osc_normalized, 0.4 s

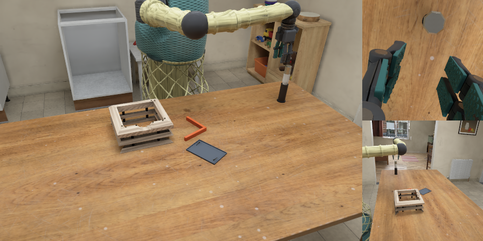R 634 273 263, -3 4 -100, 99 -15 -3, 52. Base. Camera 1705 -862 816, -74 39 -54, 46 89 1

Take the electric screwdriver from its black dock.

[0.040, 0.264, 0.004, -0.052, -0.031, 0.247, 0.01, 0.000, 0.000, 0.000]
